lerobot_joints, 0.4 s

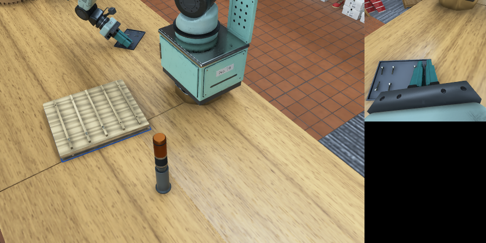R joints 62 78 -12 73 -2 80 -25, 92 -411 23, -49 62 -61, 73 68 11, 10. Camera 645 818 912, -39 -57 -73, -82 57 -1
{"j1.pos": 61.7, "j2.pos": 78.2, "j3.pos": -12.1, "j4.pos": 73.0, "j5.pos": -2.4, "j6.pos": 79.7, "j7.pos": -24.6, "grip.pos": 11}

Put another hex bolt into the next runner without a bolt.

{"j1.pos": 61.7, "j2.pos": 78.3, "j3.pos": -12.0, "j4.pos": 72.8, "j5.pos": -2.4, "j6.pos": 79.9, "j7.pos": -24.6, "grip.pos": 0}
